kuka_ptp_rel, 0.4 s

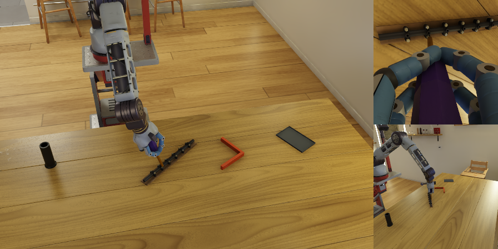R joints -3 56 87 25 51 -142, 795 118 152, -19 32 -93, -57 74 37, 0, tips 22 0 143, 18 9 146, -18 4 143, -18 -6 146. Torso joints 531. Base. Camera 1806 4 1125, -74 17 -64, 22 98 1

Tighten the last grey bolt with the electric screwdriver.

PTP_REL {A1 -3.62, A2 -3.68, A3 5.55, A4 -8.98, A5 -9.85, A6 9.15}
